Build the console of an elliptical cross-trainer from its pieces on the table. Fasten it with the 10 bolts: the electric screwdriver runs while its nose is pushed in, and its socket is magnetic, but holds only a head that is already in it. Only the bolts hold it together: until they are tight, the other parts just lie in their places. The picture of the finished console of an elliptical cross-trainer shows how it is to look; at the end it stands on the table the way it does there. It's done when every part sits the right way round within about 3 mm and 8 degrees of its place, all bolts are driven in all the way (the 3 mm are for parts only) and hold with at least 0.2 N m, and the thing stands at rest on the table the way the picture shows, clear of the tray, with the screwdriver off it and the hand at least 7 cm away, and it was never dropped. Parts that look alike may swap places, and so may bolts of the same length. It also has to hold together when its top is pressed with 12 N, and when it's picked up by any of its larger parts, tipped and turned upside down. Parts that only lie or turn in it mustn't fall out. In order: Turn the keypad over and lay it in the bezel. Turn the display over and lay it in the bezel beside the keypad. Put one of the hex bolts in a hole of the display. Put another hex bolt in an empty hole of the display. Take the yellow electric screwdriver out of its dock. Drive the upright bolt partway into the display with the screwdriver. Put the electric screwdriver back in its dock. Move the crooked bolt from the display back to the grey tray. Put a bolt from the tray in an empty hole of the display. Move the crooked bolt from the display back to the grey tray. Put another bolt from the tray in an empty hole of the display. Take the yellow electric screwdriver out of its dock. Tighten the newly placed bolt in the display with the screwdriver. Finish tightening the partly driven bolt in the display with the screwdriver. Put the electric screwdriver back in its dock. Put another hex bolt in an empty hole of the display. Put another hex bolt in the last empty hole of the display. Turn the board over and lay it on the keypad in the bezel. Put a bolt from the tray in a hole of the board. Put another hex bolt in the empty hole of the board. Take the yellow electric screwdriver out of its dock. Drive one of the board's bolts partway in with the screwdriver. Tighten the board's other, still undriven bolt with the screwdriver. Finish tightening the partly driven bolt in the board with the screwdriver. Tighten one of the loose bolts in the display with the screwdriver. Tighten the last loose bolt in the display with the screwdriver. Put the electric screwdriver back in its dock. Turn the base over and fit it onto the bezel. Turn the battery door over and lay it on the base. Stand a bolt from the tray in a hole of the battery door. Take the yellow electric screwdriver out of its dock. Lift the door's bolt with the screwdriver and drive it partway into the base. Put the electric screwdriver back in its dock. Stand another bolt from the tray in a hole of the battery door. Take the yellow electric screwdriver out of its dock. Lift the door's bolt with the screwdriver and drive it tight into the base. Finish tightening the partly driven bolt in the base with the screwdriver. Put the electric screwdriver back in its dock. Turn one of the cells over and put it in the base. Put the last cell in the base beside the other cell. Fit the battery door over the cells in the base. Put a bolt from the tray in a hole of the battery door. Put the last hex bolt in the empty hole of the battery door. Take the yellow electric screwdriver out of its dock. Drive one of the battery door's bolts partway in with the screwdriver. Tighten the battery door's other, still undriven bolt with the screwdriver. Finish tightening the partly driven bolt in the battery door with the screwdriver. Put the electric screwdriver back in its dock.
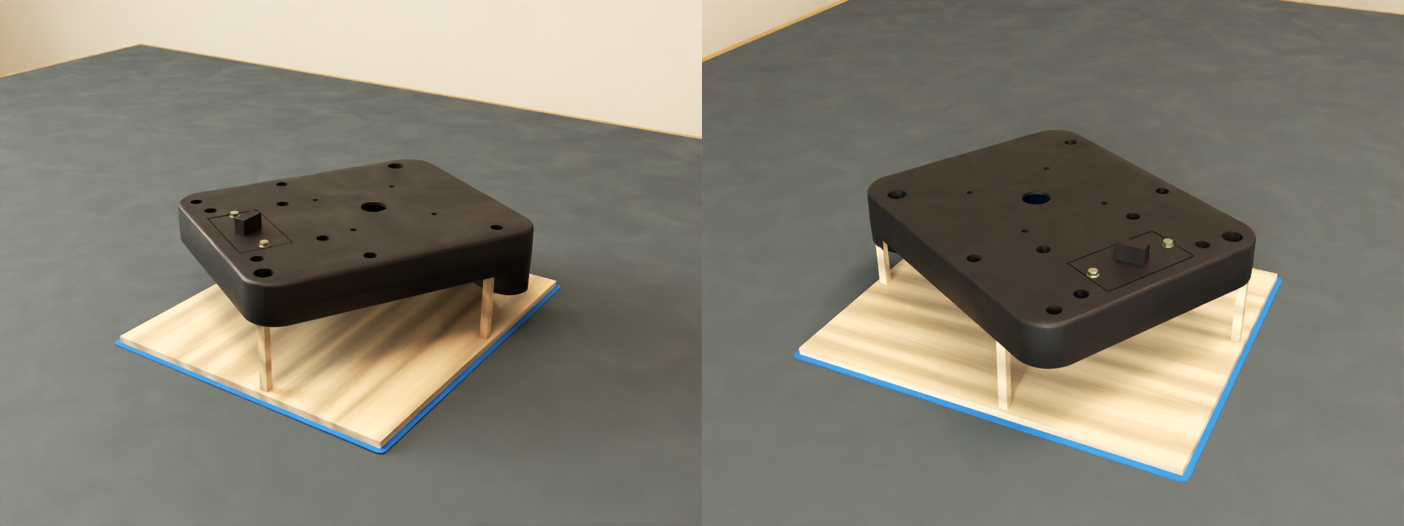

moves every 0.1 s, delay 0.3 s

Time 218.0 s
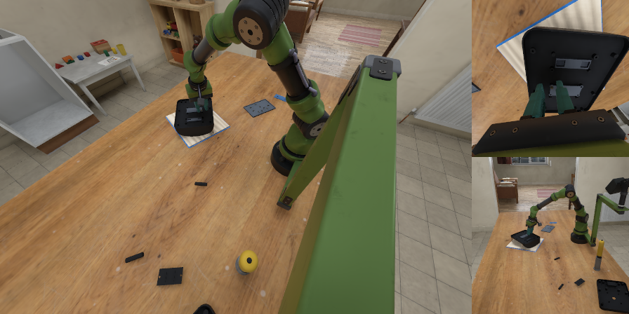C554 R459611399490597522408500461025e508516336

R533498507485500493500
R535499508484500493503
R536499509483499492500
R536500508483499492500
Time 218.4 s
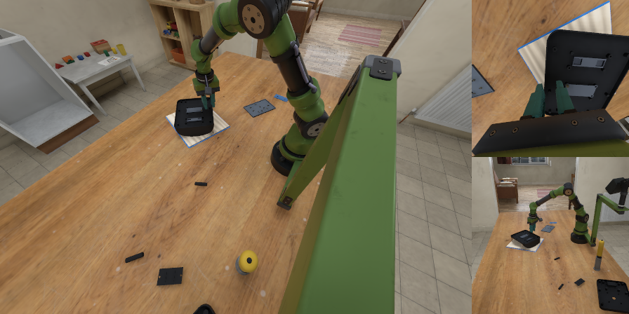C554 R469609402498600506408500460025e510514343

R535503508483500492497
R535505509484500492500
R535505510484499492500
R535504510483499492500
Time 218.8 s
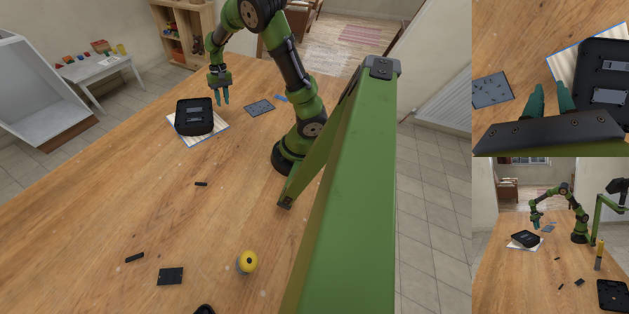C554 R485609406509598480409500459028e510515354

R535505509483500492500
R535507509484500492500
R534507510484499493500
R533507510483499493500
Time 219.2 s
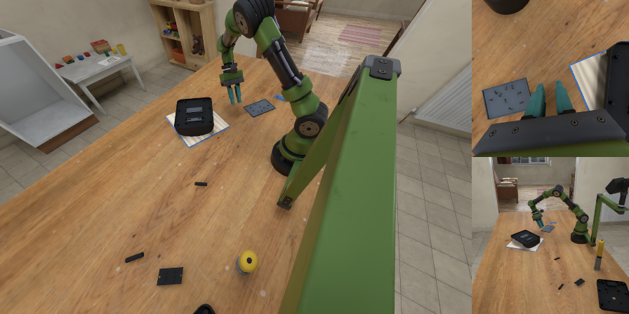C554 R500611410521588457409501458023e507522368

R533509511483500492500
R533512510484500492500
R535513509484499492500
R533512508486499493500
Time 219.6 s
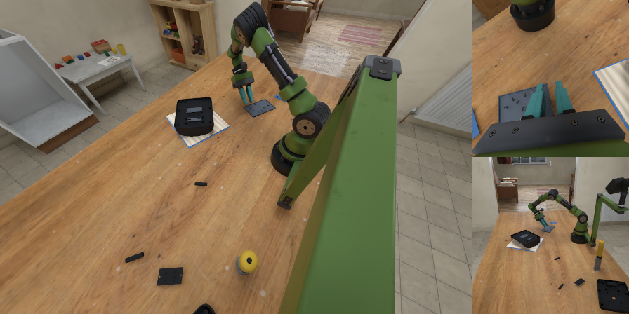C554 R515615414530571436410500457023e507532383

R525511506489499495500
R517509505492500496500
R509507503496500498500
R503507501
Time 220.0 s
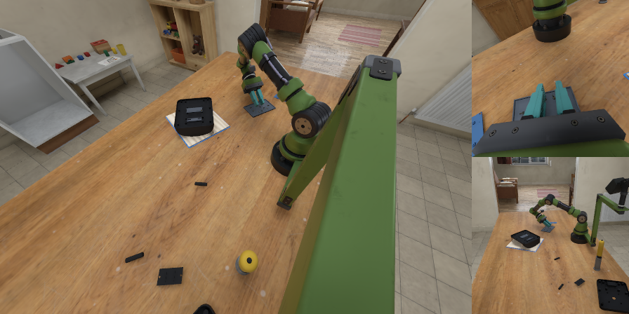C554 R529620418537551423410500457023e511545397

R501506500
R500504500500500500500
hold
hold
